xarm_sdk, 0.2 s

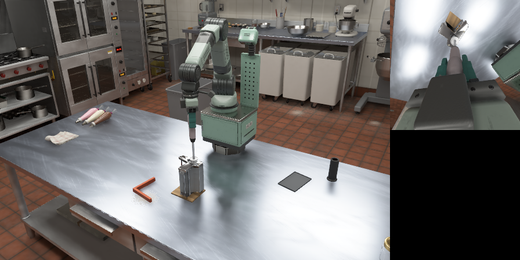R 462 90 357, 0 -1 -100, -73 -68 1, 34. Camera 1507 891 947, -72 -54 -43, -59 81 -4
arm.set_servo_cartesian([462.2, 90.1, 356.7, 179.7, -0.2, -47.0])
arm.set_gripper_position(309)

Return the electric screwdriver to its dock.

arm.set_servo_cartesian([462.6, 89.9, 352.7, 180.0, -0.8, -47.1])
arm.set_gripper_position(12)
